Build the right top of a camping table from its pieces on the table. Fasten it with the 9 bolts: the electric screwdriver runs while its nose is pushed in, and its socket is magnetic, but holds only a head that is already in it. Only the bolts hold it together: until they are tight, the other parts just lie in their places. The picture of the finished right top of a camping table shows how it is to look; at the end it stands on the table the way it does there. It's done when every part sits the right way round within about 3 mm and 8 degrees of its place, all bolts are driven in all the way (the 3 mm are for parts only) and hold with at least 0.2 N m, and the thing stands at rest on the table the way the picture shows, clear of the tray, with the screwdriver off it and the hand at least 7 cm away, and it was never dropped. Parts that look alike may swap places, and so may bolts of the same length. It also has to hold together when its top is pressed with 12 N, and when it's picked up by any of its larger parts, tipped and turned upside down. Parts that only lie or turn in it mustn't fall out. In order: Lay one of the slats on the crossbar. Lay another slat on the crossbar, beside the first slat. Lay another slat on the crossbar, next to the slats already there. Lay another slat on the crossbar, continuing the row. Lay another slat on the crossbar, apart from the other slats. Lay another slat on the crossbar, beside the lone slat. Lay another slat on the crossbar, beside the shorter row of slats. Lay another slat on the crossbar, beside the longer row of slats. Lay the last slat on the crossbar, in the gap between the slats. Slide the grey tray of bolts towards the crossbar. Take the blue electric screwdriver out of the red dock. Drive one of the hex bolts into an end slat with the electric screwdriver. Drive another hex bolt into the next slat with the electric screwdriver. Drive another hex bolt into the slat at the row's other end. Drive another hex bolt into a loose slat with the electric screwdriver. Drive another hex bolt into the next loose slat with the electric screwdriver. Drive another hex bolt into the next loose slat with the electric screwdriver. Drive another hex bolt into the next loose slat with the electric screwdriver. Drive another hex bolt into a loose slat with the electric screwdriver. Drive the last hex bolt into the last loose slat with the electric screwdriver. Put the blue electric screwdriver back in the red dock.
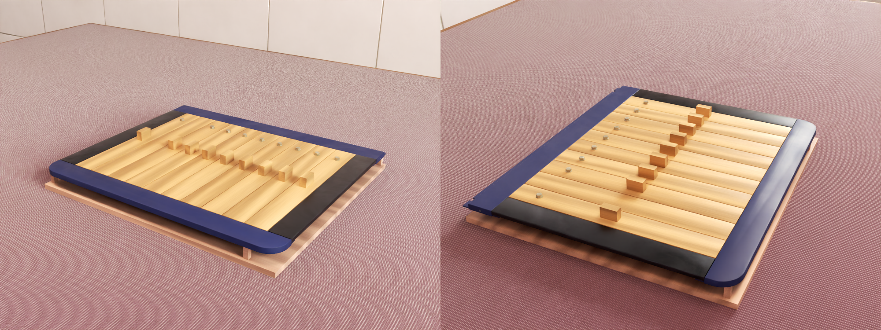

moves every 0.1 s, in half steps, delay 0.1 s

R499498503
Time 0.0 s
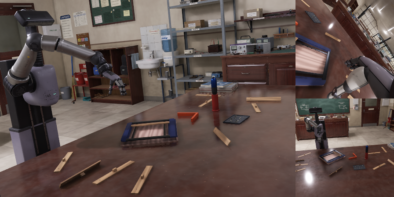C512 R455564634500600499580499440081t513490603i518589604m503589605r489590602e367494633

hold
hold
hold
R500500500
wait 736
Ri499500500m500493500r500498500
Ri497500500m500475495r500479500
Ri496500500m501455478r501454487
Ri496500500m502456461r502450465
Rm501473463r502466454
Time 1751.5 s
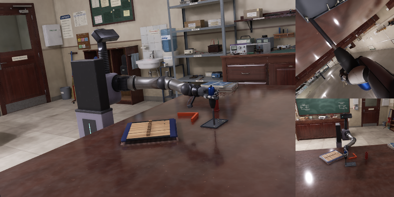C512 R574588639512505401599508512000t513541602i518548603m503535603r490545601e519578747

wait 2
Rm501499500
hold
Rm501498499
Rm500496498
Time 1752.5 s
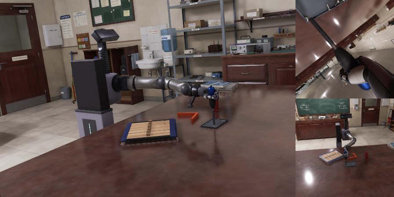C512 R574588639512505401599508512000t514541602i518548603m504535603r490545601e519578747

Rm500497498
Rm500498499
hold
Rm500499500
Rm500501501
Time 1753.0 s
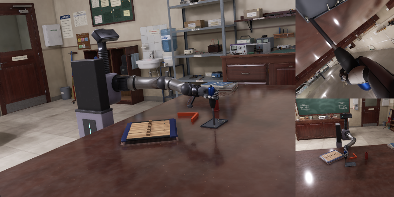C512 R574588639512505401599508512000t513541602i518548603m503535603r490545601e519578747

hold
Rm501499500
Rt499508497m501498499
Rm501497498
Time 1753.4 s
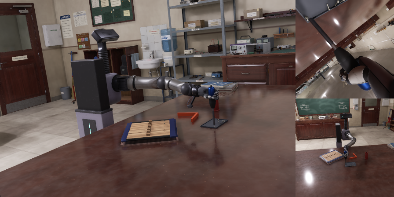C512 R574588639512505401599508512000t513541602i518548603m504536603r490545601e519578747

Rm500496497
Rm500495497
Rm500494496
Rm500495497
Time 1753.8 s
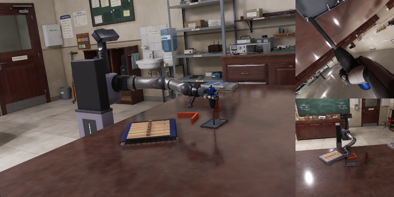C512 R574588639512505401599508512000t514540602i518548603m505535603r490545601e519578747

Rm500499500
Rt499509496m500501501
hold
Rm500499500
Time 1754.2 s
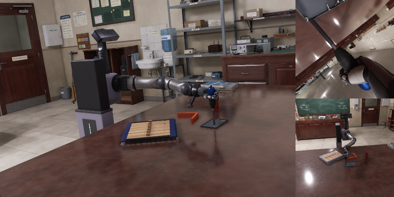C512 R574588639512505401599508512000t513541602i518548603m504535603r490545601e519578747

Rm500498499
hold
Rm500499500
Rm500500501
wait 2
Rt499508497m501499499
hold
Rm501498499
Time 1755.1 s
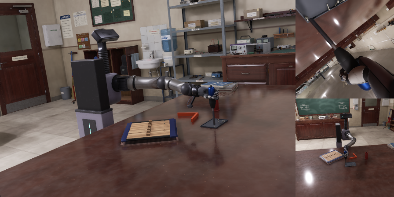C512 R574588639512505401599508512000t513541602i518548603m503536604r490545601e519578747

Rm500496498
Rm500496497
Rm500496498
Rm501500500
